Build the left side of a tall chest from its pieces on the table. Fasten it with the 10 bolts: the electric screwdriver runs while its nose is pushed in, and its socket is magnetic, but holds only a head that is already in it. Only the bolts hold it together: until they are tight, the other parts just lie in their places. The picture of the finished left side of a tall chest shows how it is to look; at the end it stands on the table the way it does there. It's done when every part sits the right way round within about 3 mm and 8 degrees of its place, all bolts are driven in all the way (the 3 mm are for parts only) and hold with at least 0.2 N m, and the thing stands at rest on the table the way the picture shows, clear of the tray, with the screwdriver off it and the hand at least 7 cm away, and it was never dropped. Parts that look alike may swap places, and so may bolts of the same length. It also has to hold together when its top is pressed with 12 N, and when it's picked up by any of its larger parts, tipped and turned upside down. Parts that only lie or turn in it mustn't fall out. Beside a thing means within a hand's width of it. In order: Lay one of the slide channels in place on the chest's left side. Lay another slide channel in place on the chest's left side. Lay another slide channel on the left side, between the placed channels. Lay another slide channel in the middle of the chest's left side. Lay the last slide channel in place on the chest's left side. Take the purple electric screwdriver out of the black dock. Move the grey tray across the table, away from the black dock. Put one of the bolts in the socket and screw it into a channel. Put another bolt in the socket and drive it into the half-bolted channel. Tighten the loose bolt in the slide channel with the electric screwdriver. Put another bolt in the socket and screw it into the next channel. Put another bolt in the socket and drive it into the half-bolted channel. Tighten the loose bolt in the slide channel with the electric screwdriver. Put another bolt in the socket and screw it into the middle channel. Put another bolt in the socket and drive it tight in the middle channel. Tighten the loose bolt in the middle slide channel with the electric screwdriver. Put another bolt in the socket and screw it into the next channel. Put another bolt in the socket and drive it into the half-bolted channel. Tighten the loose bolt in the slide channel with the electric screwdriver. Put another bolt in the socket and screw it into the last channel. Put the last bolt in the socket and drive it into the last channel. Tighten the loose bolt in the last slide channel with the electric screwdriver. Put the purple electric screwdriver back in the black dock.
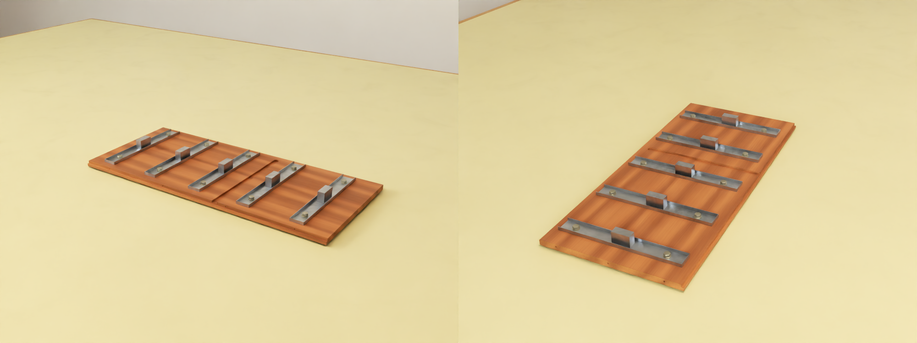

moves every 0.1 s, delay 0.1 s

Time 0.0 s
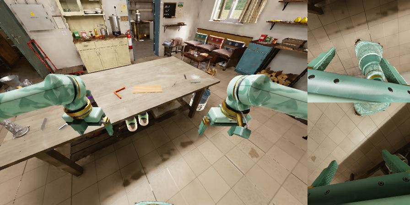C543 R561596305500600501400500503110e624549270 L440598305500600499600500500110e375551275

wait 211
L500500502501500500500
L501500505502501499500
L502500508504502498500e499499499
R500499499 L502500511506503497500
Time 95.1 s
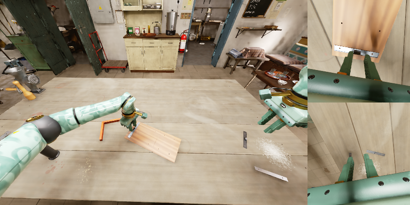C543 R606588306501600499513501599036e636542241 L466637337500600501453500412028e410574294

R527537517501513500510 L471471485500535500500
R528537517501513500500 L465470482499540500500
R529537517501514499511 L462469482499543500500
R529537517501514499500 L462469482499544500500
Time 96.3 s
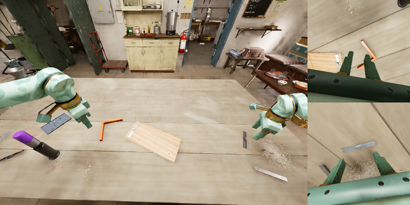C543 R635626324501600499556500583070e632553253 L422599316501600501424500566028e370542267

R500499500 L461469481499543500500
L463471482499542500500
L467474484500538501500
L475480487500529501500
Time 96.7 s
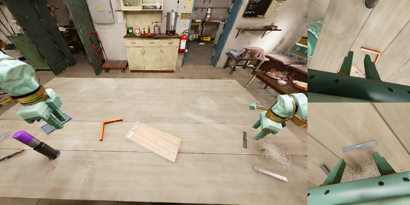C543 R635626324501600499556500583070e632553253 L406586308501600500476500597028e364538251

L485487492499518501500
L493494497499509500500
hold
hold
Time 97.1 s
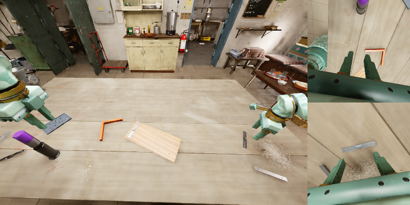C543 R635626324501600499556500583070e632553253 L401582305501600500500500600028e362538245

hold
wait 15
R500500500500501500503
R500500500500506500500
R499500500500512500492
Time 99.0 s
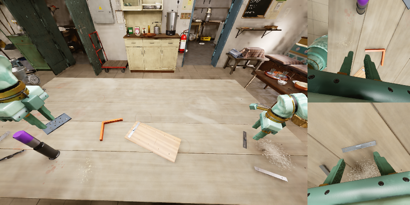C543 R635626324501600499556500583073e632553253 L400582305501600500500500600028e362538245

R499501500500523500500
R499502500500533500490
R499503500500539500500
R499504500500542500496
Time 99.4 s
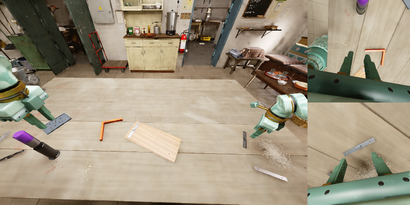C543 R635627324501600499580500561061e631554253 L400582305501600500500500600028e362538245

R500504500500542500500
R500505500500542500496
R500504500500542500500
R500504500500543499496
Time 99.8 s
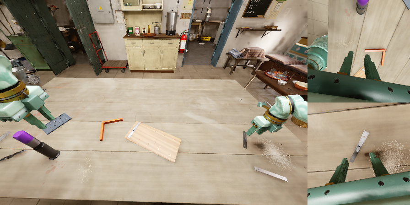C543 R635629324500600498600500503053e631556254 L400582305501600500500500600028e362538245

R500504500500543499500
R499504500500542500496
R500504501500542500500
R500504500500542500496
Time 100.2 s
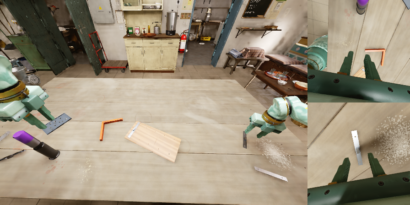C543 R635631324499600499582500443045e631557254 L400582305501600500500500600028e362538245

R500504500500542500500
R500504500500542500496
R500504500500543500500
R500504500500543499496
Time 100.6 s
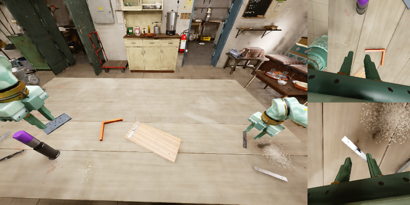C543 R635633324498600499534500406037e630559254 L400582305501600500500500600028e362538245

R500504500500542499500
R500504500500541500497
R500505500500536500500
R500507500500528500500
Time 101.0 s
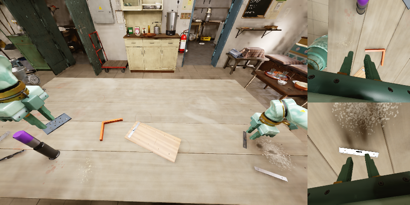C543 R634635324499600500472500404030e629561255 L400582305501600500500500600028e362538245

R499508499500517500500
R499507499500508500500
R500504500
R500502500
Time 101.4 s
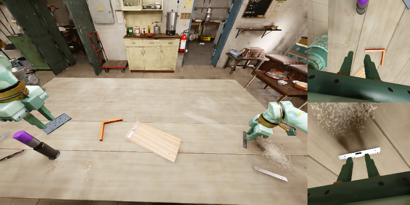C543 R634638324499600500446500416030e629563255 L400582305501600500500500600028e362538245

hold
hold
hold
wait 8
R500502500
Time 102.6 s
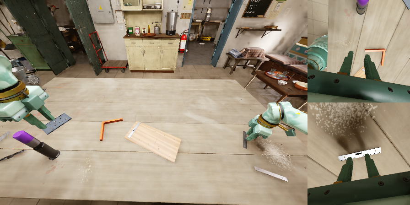C543 R634638324499600500446500416030e628564255 L400582305501600500500500600028e362538245

R499506501
R499509501
R499511501
R499509500
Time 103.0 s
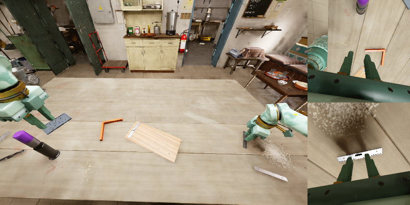C543 R634641324499600500446500416030e628565256 L400582305501600500500500600028e362538245

R500507500
R501504499
hold
hold
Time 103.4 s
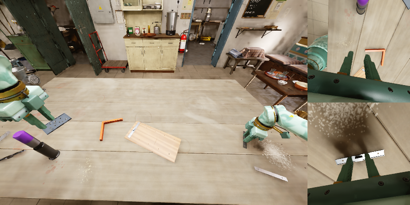C543 R634644324499600500446500416030e627567257 L400582305501600500500500600028e362538245

R500499500501500500470
hold
hold
hold
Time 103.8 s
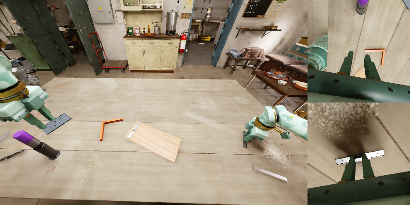C543 R634644324499600501446500416017e627567256 L400582305501600500500500600028e362538245

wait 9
R500498500
R500494499
R498488499500499500500
R494481499500495500500
R486479498500488500500
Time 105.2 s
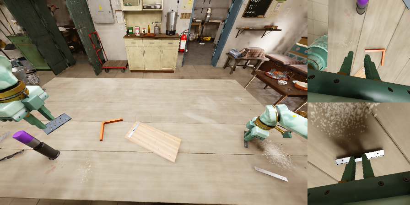C543 R634642324499600501446500416017e628565255 L400582305501600500500500600028e362538245

R474483496500477500500e506488496
R463489495499468500500
R457493495499463500500
R453495494499460501500
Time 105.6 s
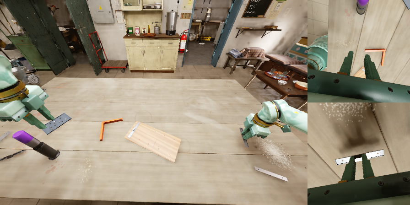C543 R624634323500600501475501403017e630561254 L400581305501600500500500600028e362538245

R450497494500459501500
R449498494500459501500
R449498494500458500500
R450498494500458500500
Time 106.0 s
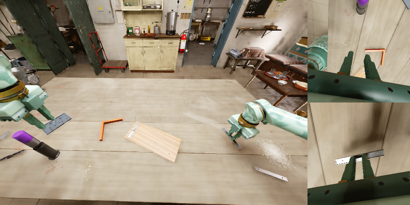C543 R603633320499600500534500406017e629561256 L400581305501600500500500600028e362538245

R449498495500458501500
R449498495499458501500
R450497495500458500500
R450497494500459500500
